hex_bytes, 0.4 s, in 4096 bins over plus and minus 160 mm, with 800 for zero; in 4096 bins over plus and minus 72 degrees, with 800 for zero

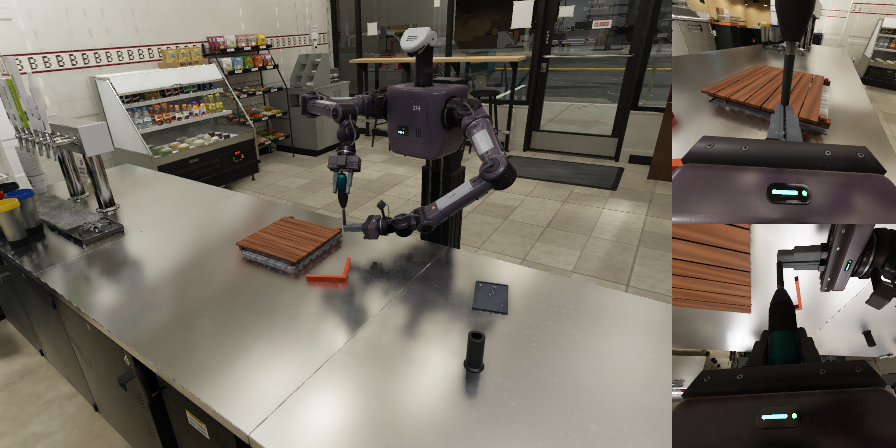R -11 511 1397, -17 82 -54, 95 0 -30, 36. L 2 664 1407, -95 13 29, 29 0 96, 1. Base. Camera 751, -2 42 91, 100 6 0

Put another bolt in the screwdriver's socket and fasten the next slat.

7E97FE7D7800800800C27800800800800800800FF0800800800
